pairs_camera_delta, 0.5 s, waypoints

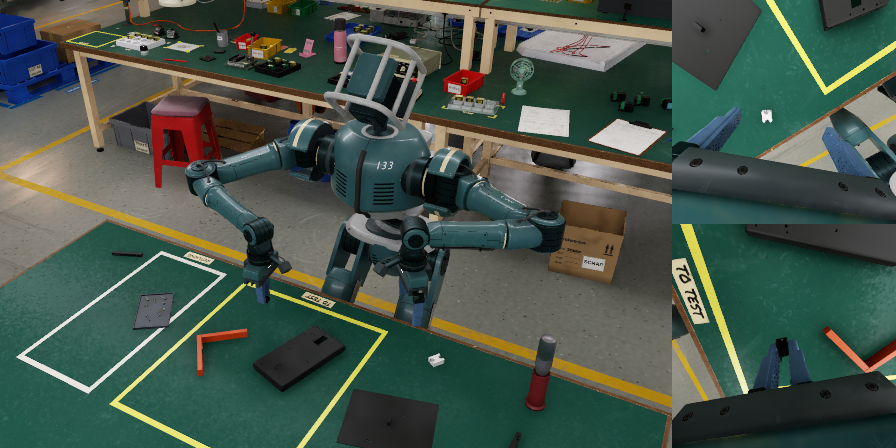R -194 195 1796, 1 85 53, -40 49 -77, 13. L 179 197 1620, 1 85 53, -19 -52 83, 110. Base. Camera 1202, -1 -85 -53

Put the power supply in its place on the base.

R: position x=+91 y=+42 z=-53 rotation rx=+0.1 ry=+13.7 rz=+8.4 grip=-13 | base forward=+0 left=+0 turn_left=+0.0
